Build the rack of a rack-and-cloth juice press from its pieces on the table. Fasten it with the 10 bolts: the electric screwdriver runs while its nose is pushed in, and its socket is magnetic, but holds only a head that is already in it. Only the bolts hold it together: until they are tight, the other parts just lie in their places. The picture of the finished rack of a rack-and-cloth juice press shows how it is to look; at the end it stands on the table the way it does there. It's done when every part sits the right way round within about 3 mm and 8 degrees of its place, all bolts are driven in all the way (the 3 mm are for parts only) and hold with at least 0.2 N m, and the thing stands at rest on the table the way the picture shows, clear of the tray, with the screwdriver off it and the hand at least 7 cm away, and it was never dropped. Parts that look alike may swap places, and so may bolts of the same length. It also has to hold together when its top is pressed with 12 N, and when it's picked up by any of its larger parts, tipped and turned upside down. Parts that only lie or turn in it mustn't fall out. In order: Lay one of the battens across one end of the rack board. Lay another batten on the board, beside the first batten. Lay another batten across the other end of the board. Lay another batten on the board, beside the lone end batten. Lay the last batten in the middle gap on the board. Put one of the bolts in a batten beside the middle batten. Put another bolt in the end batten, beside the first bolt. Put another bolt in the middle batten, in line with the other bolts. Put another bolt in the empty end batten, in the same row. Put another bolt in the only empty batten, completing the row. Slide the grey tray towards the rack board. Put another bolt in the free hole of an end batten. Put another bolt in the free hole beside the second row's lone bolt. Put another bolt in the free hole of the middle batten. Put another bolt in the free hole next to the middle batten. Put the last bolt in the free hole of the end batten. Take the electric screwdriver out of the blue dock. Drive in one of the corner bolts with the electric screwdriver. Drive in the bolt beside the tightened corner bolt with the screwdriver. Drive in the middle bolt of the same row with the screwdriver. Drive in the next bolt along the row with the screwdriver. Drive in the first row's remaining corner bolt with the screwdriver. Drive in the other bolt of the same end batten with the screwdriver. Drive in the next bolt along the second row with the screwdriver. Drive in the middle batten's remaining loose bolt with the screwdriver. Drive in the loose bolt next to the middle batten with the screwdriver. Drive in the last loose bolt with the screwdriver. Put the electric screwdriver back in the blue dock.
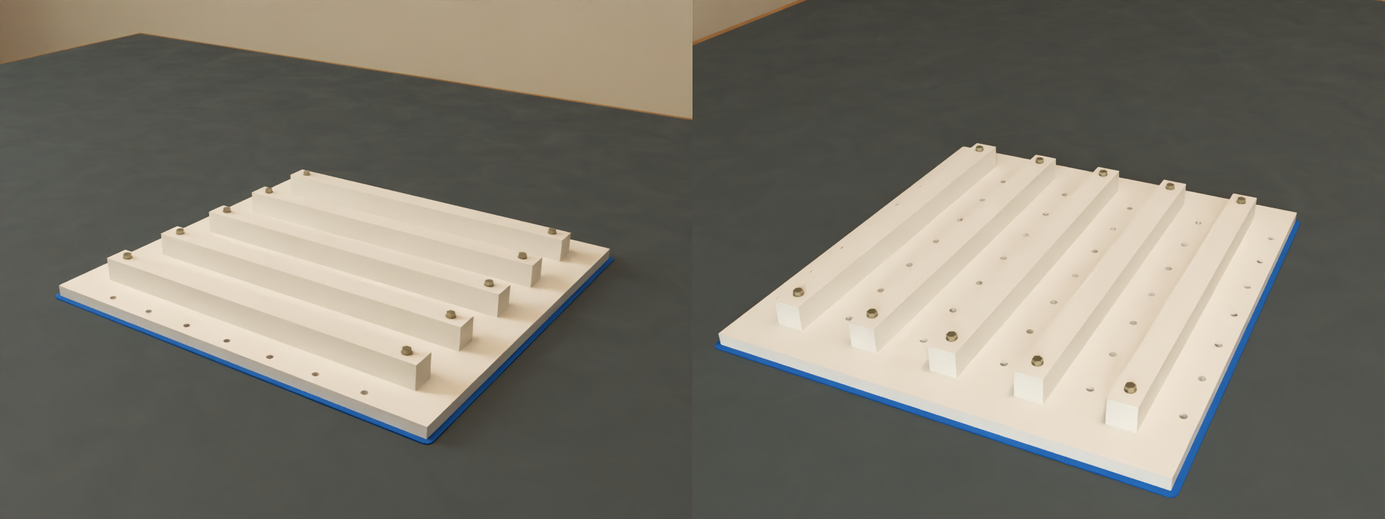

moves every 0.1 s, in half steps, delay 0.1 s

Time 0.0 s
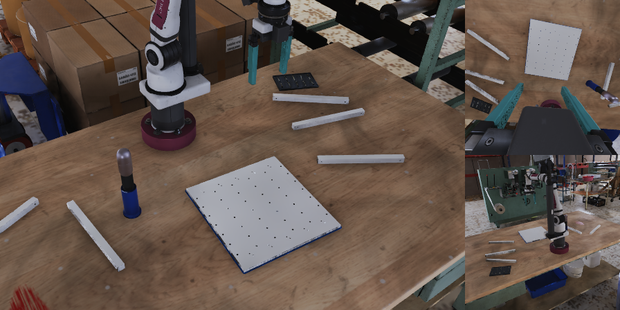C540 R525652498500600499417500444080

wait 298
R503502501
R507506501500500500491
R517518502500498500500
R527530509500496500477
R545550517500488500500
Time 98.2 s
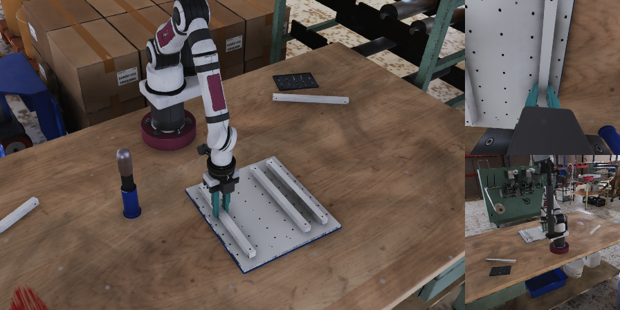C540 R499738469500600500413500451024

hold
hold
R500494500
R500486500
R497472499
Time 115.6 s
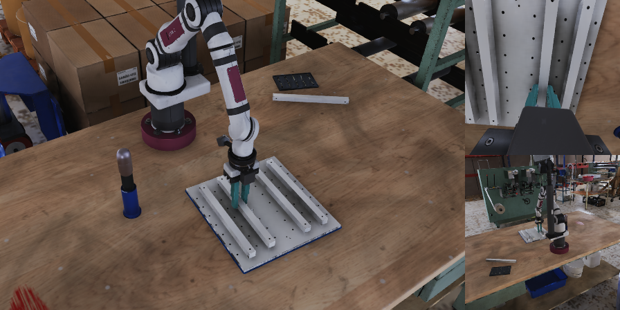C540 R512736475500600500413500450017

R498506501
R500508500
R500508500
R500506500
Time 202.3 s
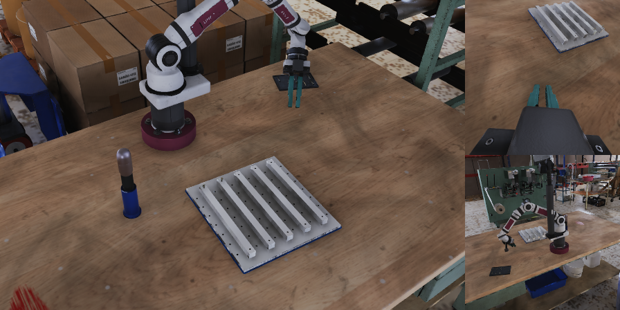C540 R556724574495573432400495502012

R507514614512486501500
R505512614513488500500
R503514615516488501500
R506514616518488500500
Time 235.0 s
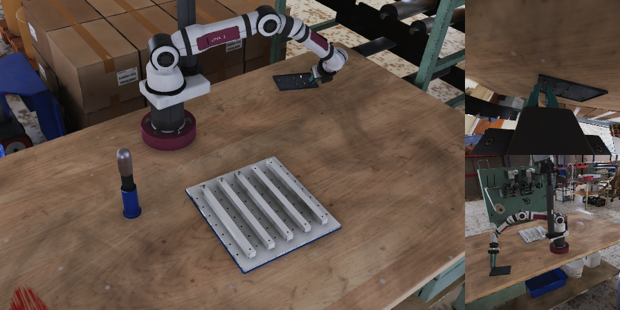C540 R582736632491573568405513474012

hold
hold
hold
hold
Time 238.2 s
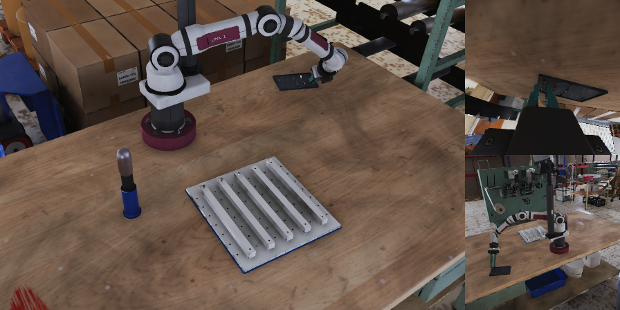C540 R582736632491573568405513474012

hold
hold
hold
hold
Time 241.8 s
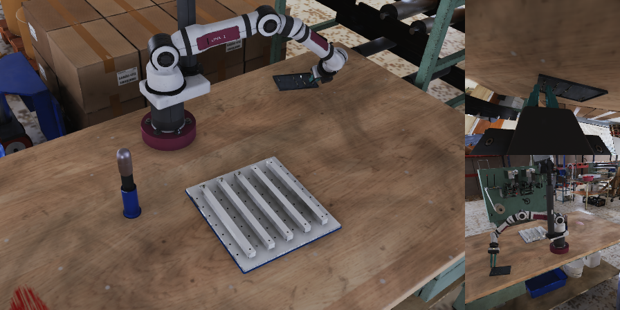C540 R582736632491573568405513474012

hold
hold
hold
hold
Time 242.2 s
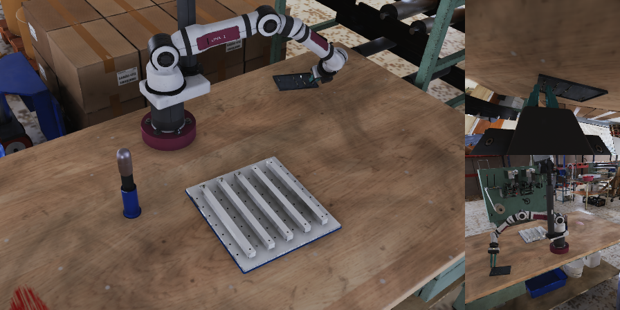C540 R582736632491573568405513474012

hold
hold
hold
hold
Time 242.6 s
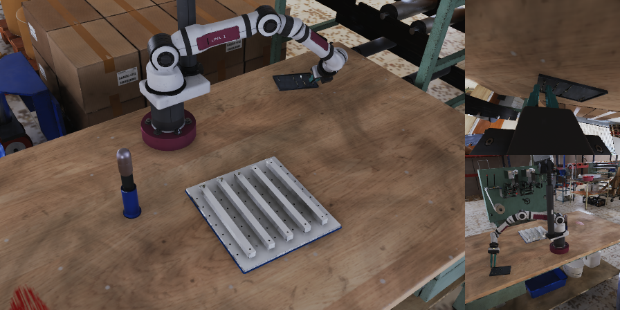C540 R582736632491573568405513474012

R498506501
R497512504500498500500
R497512504
R498508501500500500497
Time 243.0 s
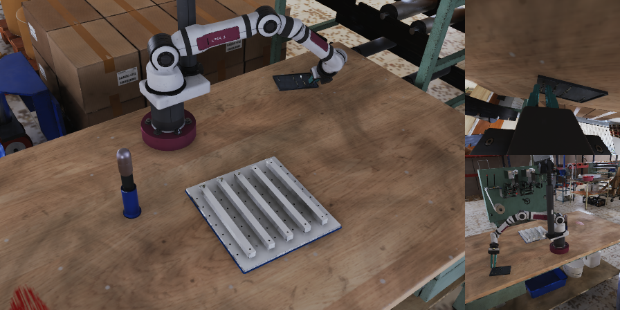C540 R581737632491573568405513473012

R497506499500508500500
R497502499500518500500
R494500501500524500500
R491500500500524500500
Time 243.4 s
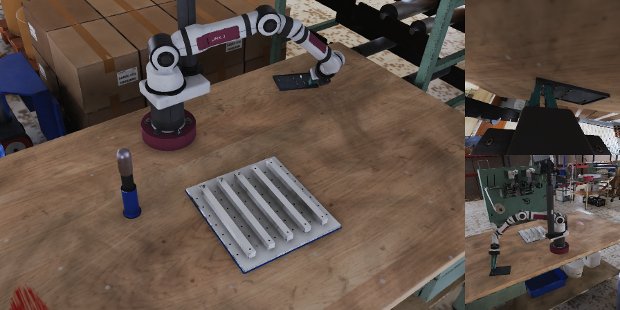C540 R581738632495573568403514478008

R494500501498516514500
R498502501496506527500
R500502500497502524500
hold
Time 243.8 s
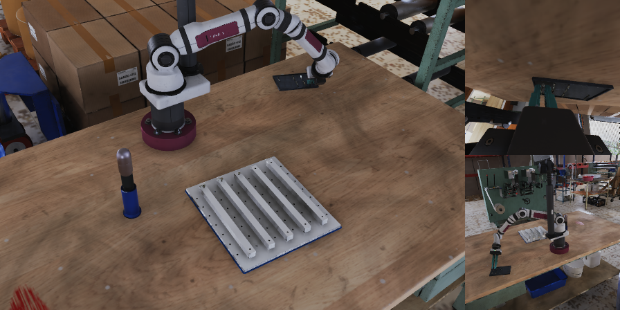C540 R580738633496573568401504490008

hold
hold
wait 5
R499502498
R501504497500500500492
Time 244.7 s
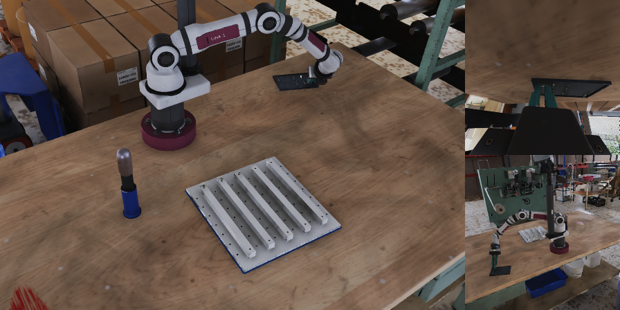C540 R580738633493574567400500490008

R502504499
hold
hold
hold
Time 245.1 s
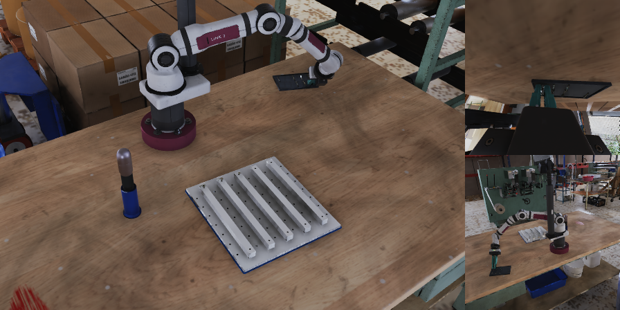C540 R580739632493574567400500490006

R500500500
R497496499
R497490499
R499484498
R500480500
R501480502
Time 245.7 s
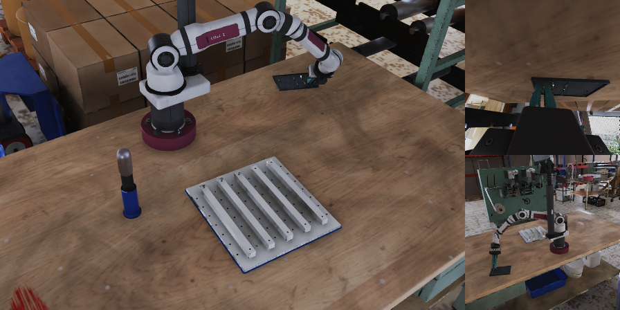C540 R579737632493574567400500490006

R501486502
R503494501
hold
hold
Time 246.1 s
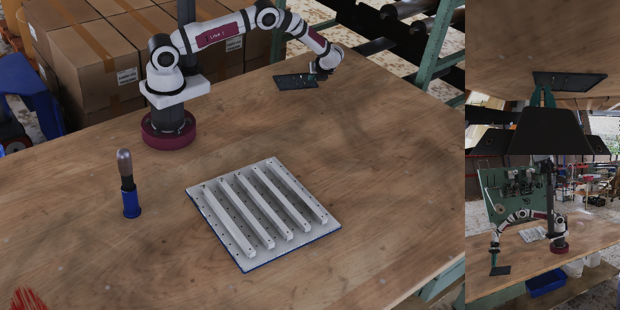C540 R580734632493574567400500490006

hold
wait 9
R500498500
R500492500
R497482495498500501500
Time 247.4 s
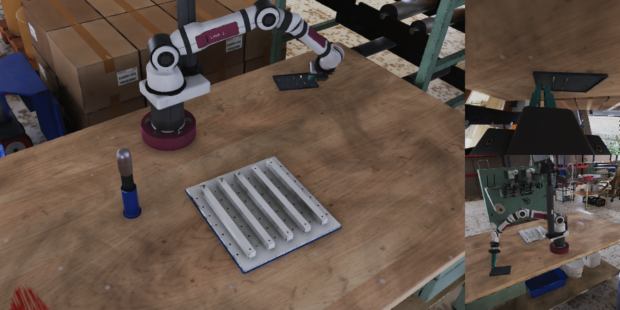C540 R580734632493574567400500490006

R490472480496502502500
R482468462491504505500
R476472436480506510500
R470480416470508516500
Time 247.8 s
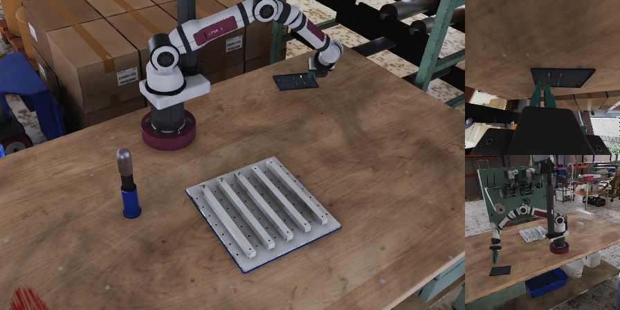C540 R578729627494576564400498493006

R465486410464508518500
R462488409463508515500
R464488408462508513500
R464486408461508511500
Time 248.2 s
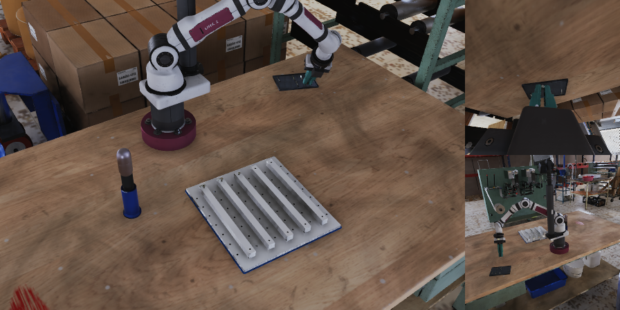C540 R571725609490588546401488501006

R466488412461508511500
R467492414460510509500
R467494411459510508500
R467492409458510506500
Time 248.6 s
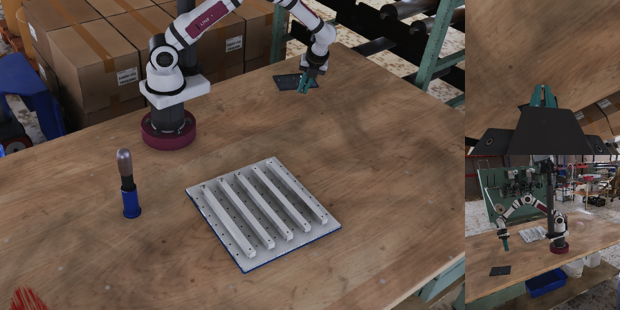C540 R565723593487596526402483510006

R465490410458510506500
R465490410459510503500
R467490409459510503500
R467492407459508503500
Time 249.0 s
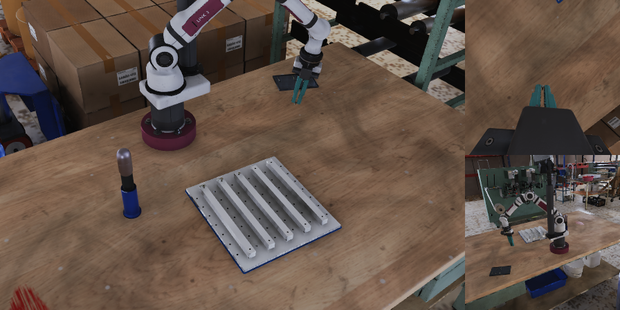C540 R557721573485599497404486523006

R468494404459508503500
R466496403458508501500
R465500401457508500500
R462502400457506500500
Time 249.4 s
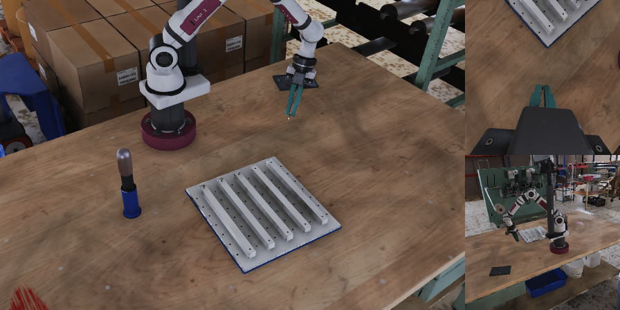C540 R550720553483594472406493532006

R462502400457506500500
R460500401459506499500
R459500399460506501500
R459504404464506500500
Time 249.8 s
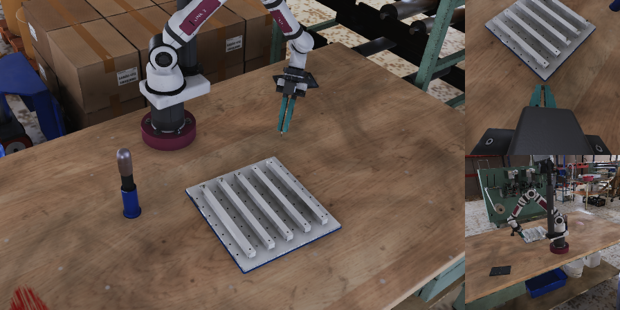C540 R542721533482583448407503537006

R465516419475508504500
R471524440485508506500
R484528465491506505500
R494524485
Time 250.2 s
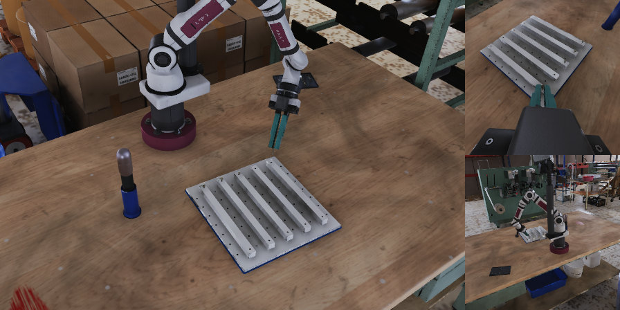C540 R536724518477574437409506541006

R500518496
R499510498500500500500
hold
hold
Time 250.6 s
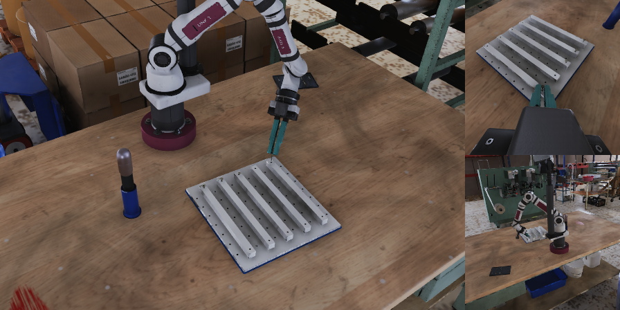C540 R535727517476573436409507542006

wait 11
R500502500
R502504499
R502508499
R502510499
R501510502
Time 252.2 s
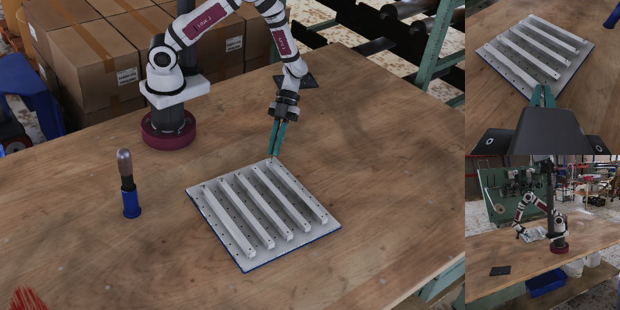C540 R535728517476573436409506542006

R501510502
R500512500
R500512500
R500512500
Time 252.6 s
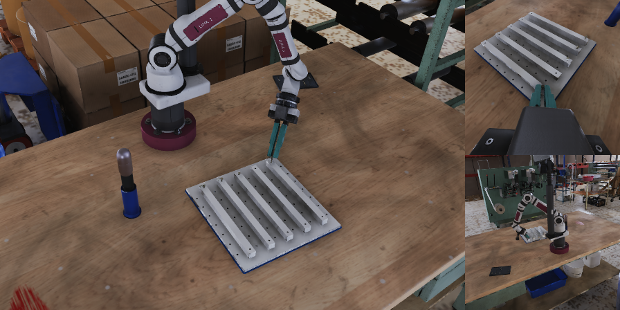C540 R536730517476573436409506542006

hold
R500504500500500500515
R500500500500500500507
R500500500
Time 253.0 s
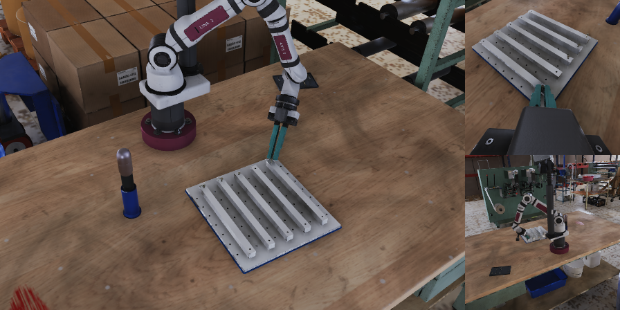C540 R536732517476573436409506542006

hold
hold
hold
hold
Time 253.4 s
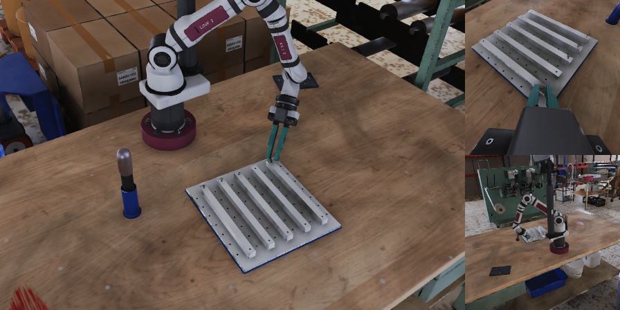C540 R536732517476573436409506542013

hold
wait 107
R500494500
R500484500501500497500
R505470509500496496500
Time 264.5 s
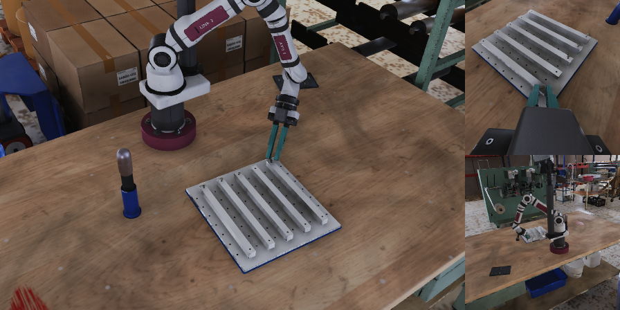C540 R536732517476573436409506542013

R510458524501492493500
R517458550499484498500
R523466578498476505500
R525478597498470510500
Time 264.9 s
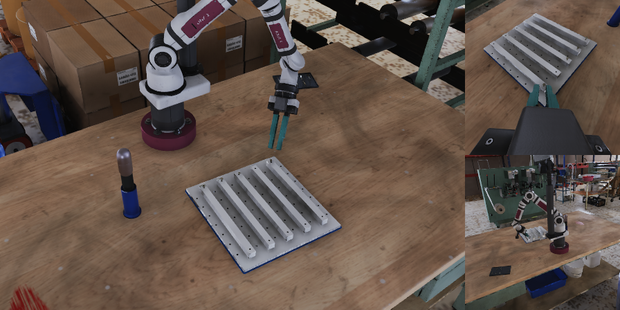C540 R537725520481574436408510538013

R527490605499470512503
R531498608499472512500
R535500608499476512500
R535500608502478508496
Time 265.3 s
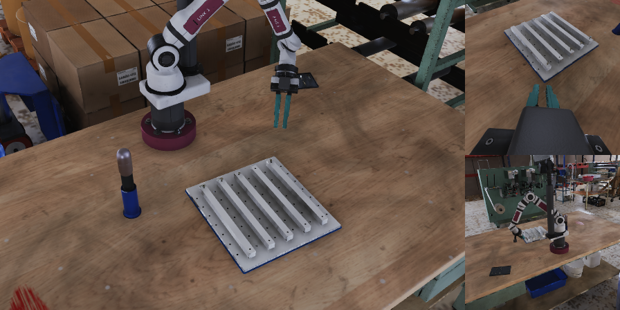C540 R543721543491572431401503516016

R534500609504480507500
R530502611505482506500
R526504611508484507500
R526506611510486506500
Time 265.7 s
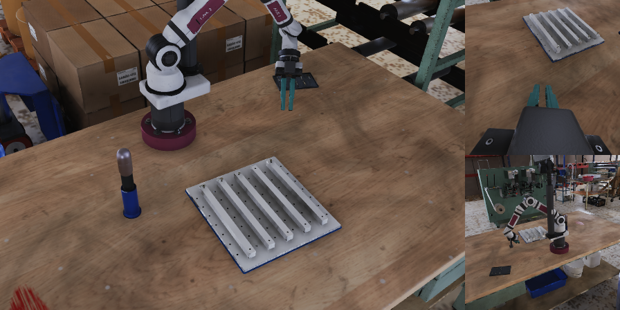C540 R550721565497572431400497502012

R528508611512488505500
R530512611511488503500
R531518608513490504500
R527522605517490502500
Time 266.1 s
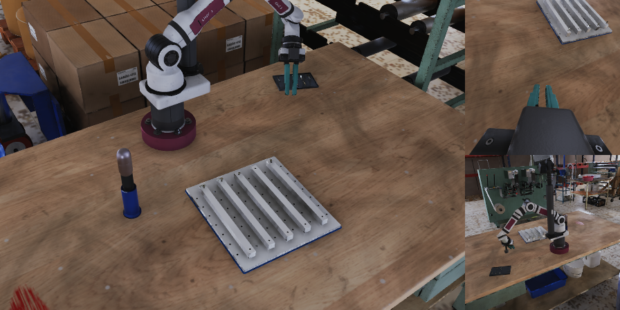C540 R555722587500576435400494493012

R522522599519492502500
R522518595519492502500
R524516589518494500500
R524516586520494499500
